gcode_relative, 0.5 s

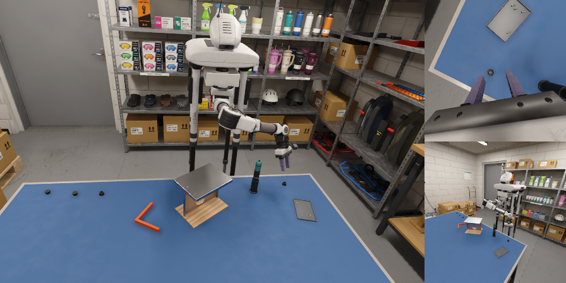R 558 356 892, 34 20 -92, 64 -76 7, 46. Base. Camera 1649 -239 1700, -86 12 -50, 10 99 7

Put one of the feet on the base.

G91 G1 X-4.1 Y18.1 Z-77.9 A4.9 B-1.0 C-7.2 S45.8
